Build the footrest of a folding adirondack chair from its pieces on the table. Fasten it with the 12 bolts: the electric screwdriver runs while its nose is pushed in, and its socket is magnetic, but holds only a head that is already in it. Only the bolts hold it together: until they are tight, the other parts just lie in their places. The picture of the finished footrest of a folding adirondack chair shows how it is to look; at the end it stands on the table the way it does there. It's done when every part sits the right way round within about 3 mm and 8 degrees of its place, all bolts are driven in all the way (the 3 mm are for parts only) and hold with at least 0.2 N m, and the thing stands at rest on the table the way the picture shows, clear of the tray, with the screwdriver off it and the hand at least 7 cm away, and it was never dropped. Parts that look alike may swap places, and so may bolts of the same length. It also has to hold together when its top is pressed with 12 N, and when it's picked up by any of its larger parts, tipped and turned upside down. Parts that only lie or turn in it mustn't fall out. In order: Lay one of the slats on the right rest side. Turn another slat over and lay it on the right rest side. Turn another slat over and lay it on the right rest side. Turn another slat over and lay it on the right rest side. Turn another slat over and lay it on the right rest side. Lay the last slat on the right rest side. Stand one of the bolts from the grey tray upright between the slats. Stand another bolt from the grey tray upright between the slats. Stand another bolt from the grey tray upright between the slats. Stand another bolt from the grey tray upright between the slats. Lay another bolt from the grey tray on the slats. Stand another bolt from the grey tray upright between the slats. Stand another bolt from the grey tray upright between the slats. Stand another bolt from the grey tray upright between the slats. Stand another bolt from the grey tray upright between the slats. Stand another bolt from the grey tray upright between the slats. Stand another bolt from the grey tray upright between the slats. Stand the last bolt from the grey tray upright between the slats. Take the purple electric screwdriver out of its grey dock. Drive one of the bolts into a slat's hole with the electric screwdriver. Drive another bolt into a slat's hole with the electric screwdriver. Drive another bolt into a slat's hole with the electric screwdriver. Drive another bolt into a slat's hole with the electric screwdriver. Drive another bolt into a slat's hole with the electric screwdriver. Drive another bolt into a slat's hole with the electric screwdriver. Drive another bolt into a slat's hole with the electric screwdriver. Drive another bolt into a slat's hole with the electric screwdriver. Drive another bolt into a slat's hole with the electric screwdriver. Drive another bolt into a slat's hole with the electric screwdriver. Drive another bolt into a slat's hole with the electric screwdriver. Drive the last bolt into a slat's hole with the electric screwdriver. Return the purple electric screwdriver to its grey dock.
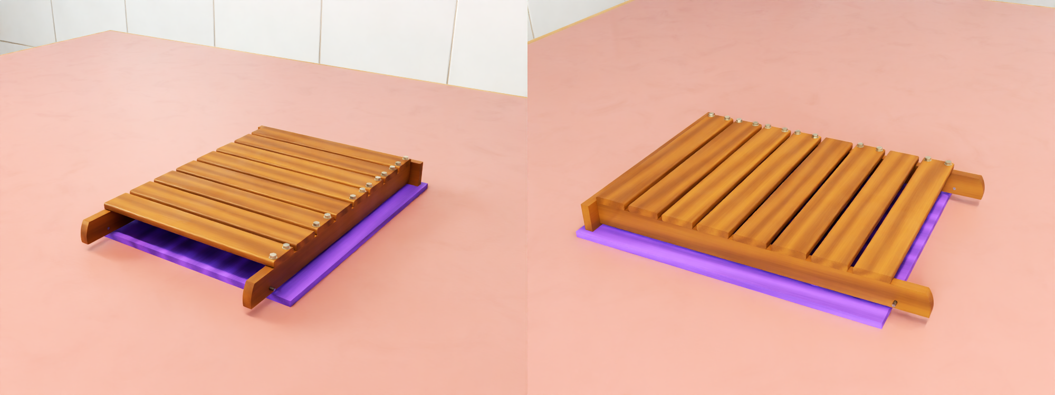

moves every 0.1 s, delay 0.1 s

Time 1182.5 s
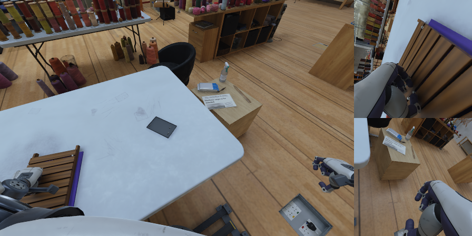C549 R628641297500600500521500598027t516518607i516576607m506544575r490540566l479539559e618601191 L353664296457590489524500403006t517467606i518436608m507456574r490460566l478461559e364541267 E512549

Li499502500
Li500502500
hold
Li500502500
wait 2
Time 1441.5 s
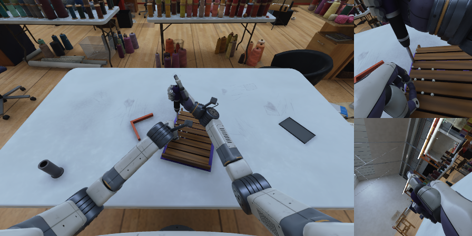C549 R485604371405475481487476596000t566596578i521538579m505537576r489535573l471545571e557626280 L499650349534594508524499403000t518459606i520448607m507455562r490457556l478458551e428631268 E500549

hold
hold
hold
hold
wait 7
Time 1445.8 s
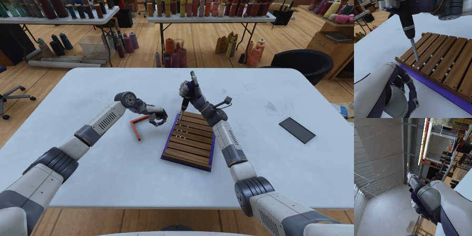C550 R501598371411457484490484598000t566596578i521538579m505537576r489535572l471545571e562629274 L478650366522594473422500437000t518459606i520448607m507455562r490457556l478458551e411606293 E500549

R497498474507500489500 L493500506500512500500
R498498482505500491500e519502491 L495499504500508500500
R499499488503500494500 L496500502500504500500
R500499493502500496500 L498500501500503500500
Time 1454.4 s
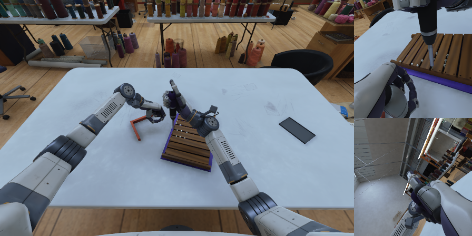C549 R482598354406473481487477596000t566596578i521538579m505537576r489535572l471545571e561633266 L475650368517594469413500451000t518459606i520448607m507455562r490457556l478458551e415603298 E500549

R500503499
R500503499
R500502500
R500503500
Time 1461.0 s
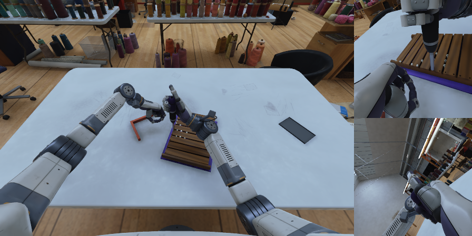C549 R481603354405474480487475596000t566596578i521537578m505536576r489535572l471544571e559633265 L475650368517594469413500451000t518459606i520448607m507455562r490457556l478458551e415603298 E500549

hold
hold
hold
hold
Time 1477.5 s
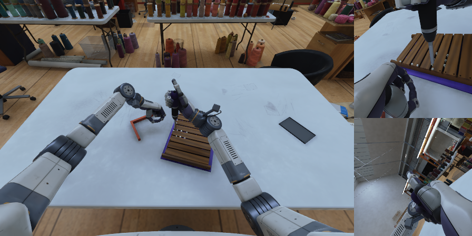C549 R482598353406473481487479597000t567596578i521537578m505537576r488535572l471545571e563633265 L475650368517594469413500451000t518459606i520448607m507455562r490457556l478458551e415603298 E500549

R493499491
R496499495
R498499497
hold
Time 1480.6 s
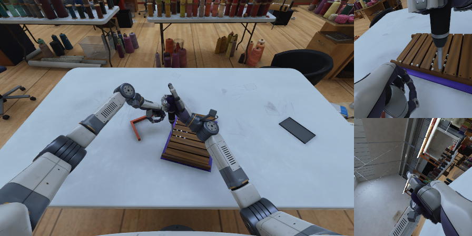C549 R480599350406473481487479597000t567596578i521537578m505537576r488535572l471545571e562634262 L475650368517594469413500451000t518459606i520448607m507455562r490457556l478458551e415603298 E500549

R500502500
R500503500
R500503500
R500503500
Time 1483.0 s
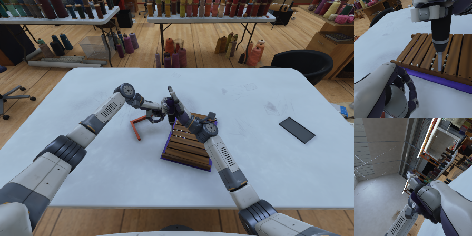C549 R480602350405474481486478597000t567596578i521537578m505537576r488535572l471545571e561634262 L475650368517594469413500451000t518459606i520448607m507455562r490457556l478458551e415603298 E500549

hold
hold
R500504501
hold
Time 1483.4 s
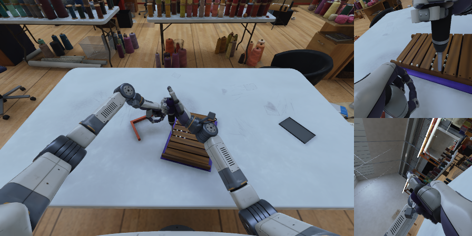C549 R480602349405474481486478597000t567596578i521537578m505537576r488535572l471545571e561634262 L475650368517594469413500451000t518459606i520448607m507455562r490457556l478458551e415603298 E500549

R500504501
R500504500
hold
hold
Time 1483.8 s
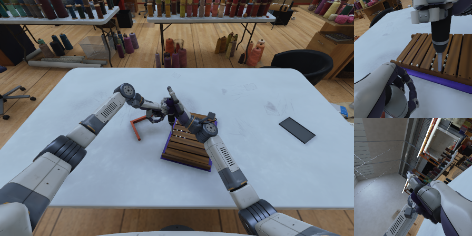C549 R480602349405474481486478597000t567596578i521537578m505537576r488535572l471545571e560634262 L475650368517594469413500451000t518459606i520448607m507455562r490457556l478458551e415603298 E500549

R501504501
hold
R500504500
R500504500
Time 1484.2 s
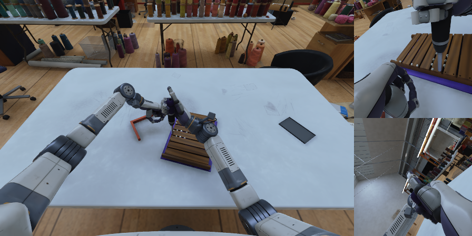C549 R480602350405474481486478597000t567596578i521537578m505537576r488535572l471545571e560634262 L475650368517594469413500451000t518459606i520448607m507455562r490457556l478458551e415603298 E500549

R501504501
R501504501
hold
hold
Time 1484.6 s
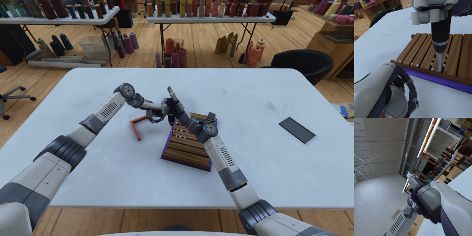C549 R480603350405474481486478597000t567596578i521537578m505537576r488535572l471545571e560634262 L475650368517594469413500451000t518459606i520448607m507455562r490457556l478458551e415603298 E500549

hold
R500504500
hold
R500505500
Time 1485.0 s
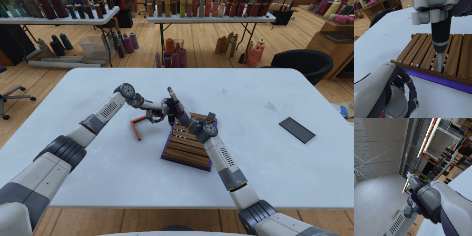C549 R480603349405474481486478597000t567596578i521537578m505537576r488535572l471545571e560634262 L475650368517594469413500451000t518459606i520448607m507455562r490457556l478458551e415603298 E500549

hold
hold
hold
hold
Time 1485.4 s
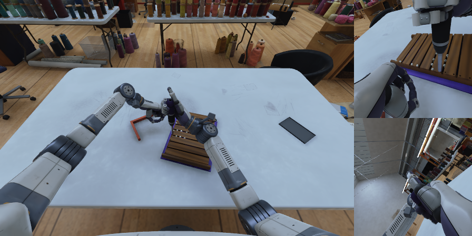C549 R480603349405474481486478597000t567596578i521537578m505537576r488535572l471545571e560635261 L475650368517594469413500451000t518459606i520448607m507455562r490457556l478458551e415603298 E500549

hold
R501505500
hold
hold
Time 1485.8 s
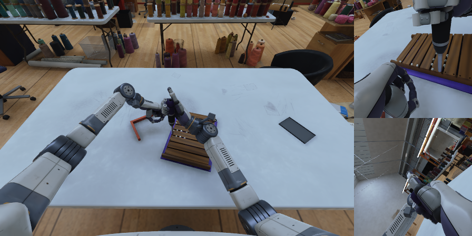C549 R480603349405474481486478597000t567596578i521537578m505537576r488535572l471545571e560635261 L475650368517594469413500451000t518459606i520448607m507455562r490457556l478458551e415603298 E500549

hold
R500504501
hold
hold
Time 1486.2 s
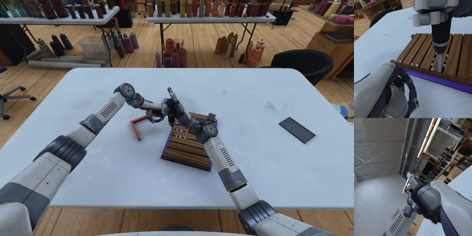C549 R480603349405474481486478597000t567596578i521537578m505537576r488535572l471545571e560635261 L475650368517594469413500451000t518459606i520448607m507455562r490457556l478458551e415603298 E500549

hold
hold
hold
Ri500500495m500502493
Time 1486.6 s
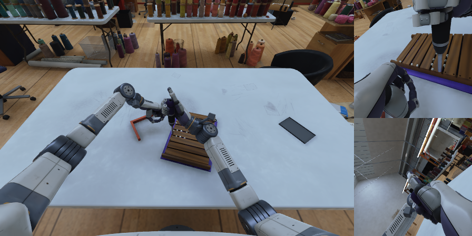C549 R480603349405474480486478596000t567596578i521536577m505536575r488534571l471544571e560635261 L475650368517594469413500451000t518459606i520448607m507455562r490457556l478458551e415603298 E500549

R500504500r500502493
hold
hold
hold
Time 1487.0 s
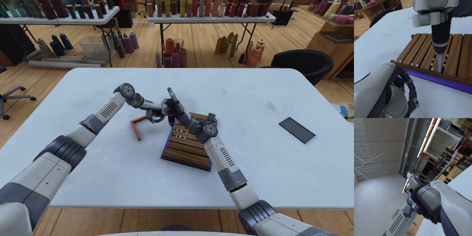C549 R480603349405474481486478597000t567596578i521537578m505536575r489535572l471545571e560635261 L475650368517594469413500451000t518459606i520448607m507455562r490457556l478458551e415603298 E500549

hold
hold
hold
hold
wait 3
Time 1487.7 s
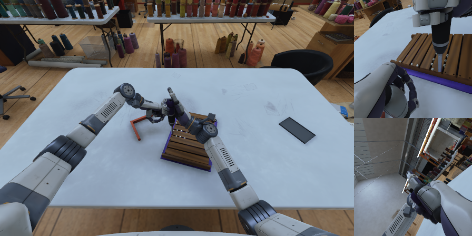C549 R480603349405474481486478597000t567596578i521537578m505536575r489535572l471545571e560635261 L475650368517594469413500451000t518459606i520448607m507455562r490457556l478458551e415603298 E500549

hold
R502502503497500502500
R507499510494500504500
R512497519490500507500
R516497526485500509500
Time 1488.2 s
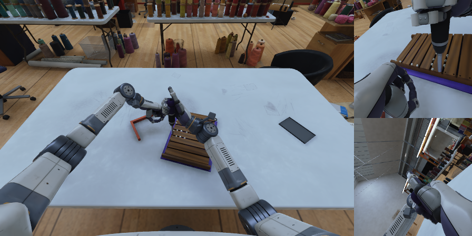C549 R481603351406472481486480597000t567596578i521537578m505536575r489535572l471545571e560634262 L475650368517594469413500451000t518459606i520448607m507455562r490457556l478458551e415603298 E500549

R518499530483500510500
R519501531482501510500
R517503528484501509500
R513504523487500507500
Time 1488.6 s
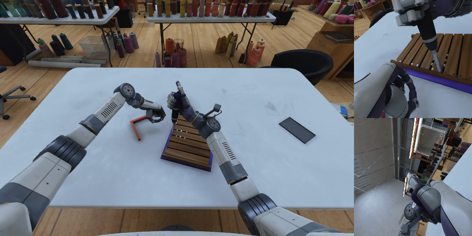C549 R487601362410457489488500599000t567596578i521537577m505536575r489534572l471545571e561633266 L475650368517594469413500451000t518459606i520448607m507455562r490457556l478458551e415603298 E500549

R509502516491500505500
R505498507
R500493499501501500500
R494487490505500497500
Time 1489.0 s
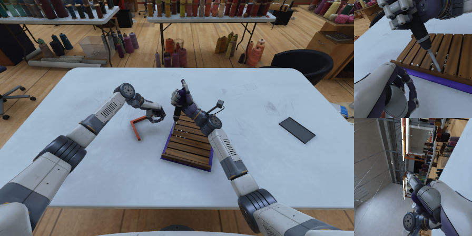C550 R492602369414449495488512599000t567596578i521537577m505536575r489534572l471545571e561631269 L475650368517594469413500451000t518459606i520448607m507455562r490457556l478458551e415603298 E500549

R491486486508500495500e506500498
R493490486510500494500
R496496487511500493500
R497497485513500492500
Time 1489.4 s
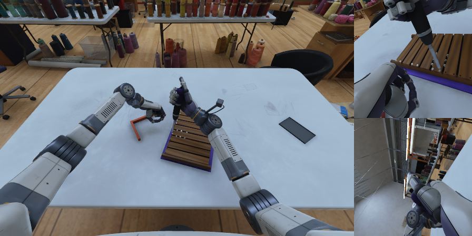C549 R489598364411455491488503599000t567596578i521537577m505536575r489534572l471545571e562632268 L475650368517594469413500451000t518459606i520448607m507455562r490457556l478458551e415603298 E500549

R496497484514500491500
R495497485513500492500
R496497488511499493500
R497498492508499495500
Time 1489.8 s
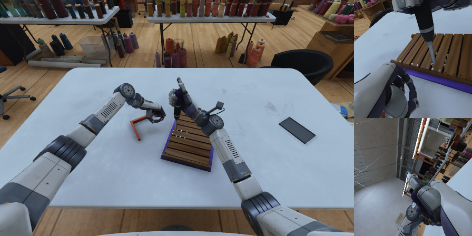C549 R488598358407466484488487598000t567596578i521537577m505536575r489534572l471545571e563632267 L475650368517594469413500451000t518459606i520448607m507455562r490457556l478458551e415603298 E500549

R498499495505500497500
R498499496503500498500
hold
hold
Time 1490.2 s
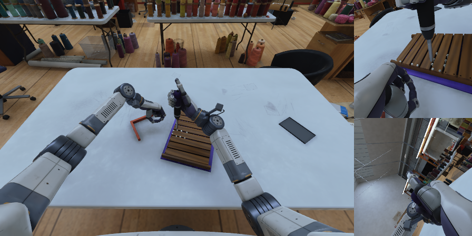C549 R487598356406472481487480597000t567596578i521537577m505536575r489534572l471545571e563632266 L475650368517594469413500451000t518459606i520448607m507455562r490457556l478458551e415603298 E500549

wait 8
R500499500501500499500
hold
hold
hold
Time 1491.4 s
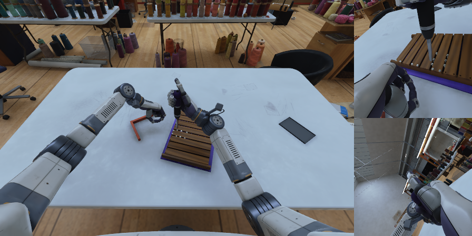C549 R486598356406473481487479597000t567596578i521537577m505536575r489534572l471545571e564632266 L475650368517594469413500451000t518459606i520448607m507455562r490457556l478458551e415603298 E500549

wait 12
R500502499
R500507499
R500510499
R500509500
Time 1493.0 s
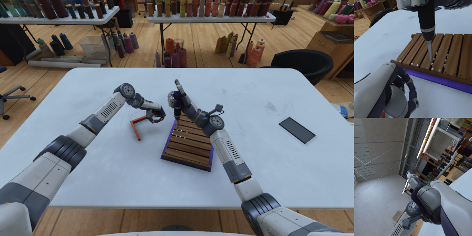C549 R487599355406473481487479597000t567596578i521537577m505536575r489534572l471545571e563632266 L475650368517594469413500451000t518459606i520448607m507455562r490457556l478458551e415603298 E500549

R500507500
R500506500
R500505500
R500505500
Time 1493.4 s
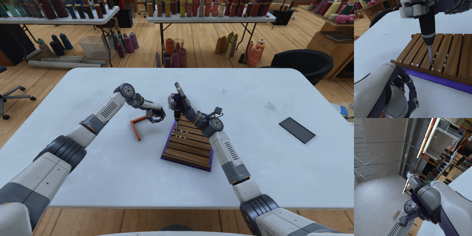C549 R487602356406473481487478597000t567596578i521537577m505536575r489534572l471545571e562633265 L475650368517594469413500451000t518459606i520448607m507455562r490457556l478458551e415603298 E500549

R500506500
R501507500
hold
hold
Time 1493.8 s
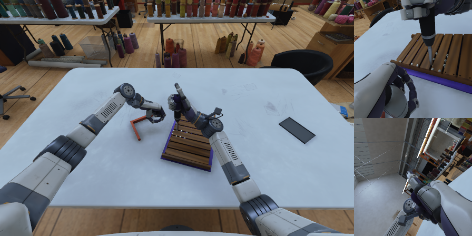C549 R487603355405474481486478597000t567596578i521537577m505536575r489534572l471545571e562633265 L475650368517594469413500451000t518459606i520448607m507455562r490457556l478458551e415603298 E500549

R500503501
R500501501
R500498501
R500495501
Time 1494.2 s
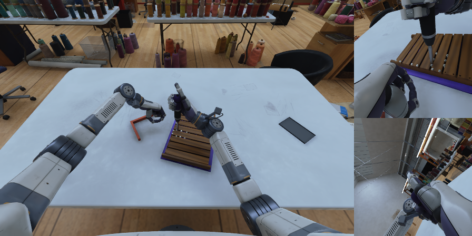C549 R487602355405474481486479597000t567596578i521537577m505536575r489534572l471545571e562633265 L475650368517594469413500451000t518459606i520448607m507455562r490457556l478458551e415603298 E500549

R500491501e504499502
R500484500
R497484495
R492490487
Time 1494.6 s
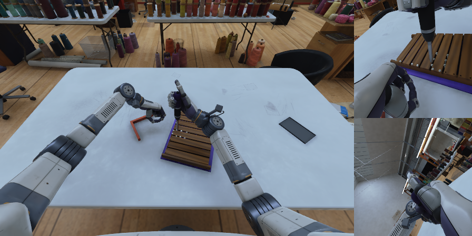C549 R486598355406473481487479597000t567596578i521537577m505536575r489534572l471545571e564632266 L475650368517594469413500451000t518459606i520448607m507455562r490457556l478458551e415603298 E500549

R488497482500500500500
R487500482
R488500484
R491500488
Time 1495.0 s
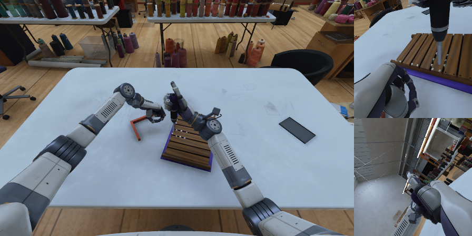C549 R482597349406473481487479597000t567596578i521537577m505536575r489534572l471545571e563634263 L475650368517594469413500451000t518459606i520448607m507455562r490457556l478458551e415603298 E500549

R494500492
R497500495
R498500497
hold
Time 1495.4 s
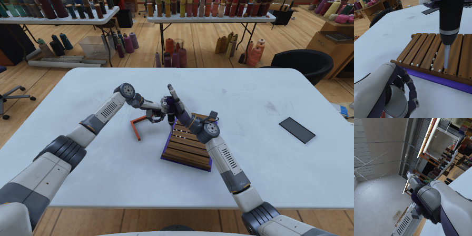C549 R480597346406473481487479597000t567596578i521537577m505536575r489534572l471545571e563635260 L475650368517594469413500451000t518459606i520448607m507455562r490457556l478458551e415603298 E500549

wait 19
R500499500
R501499502
R505499508500500499500
R509500515
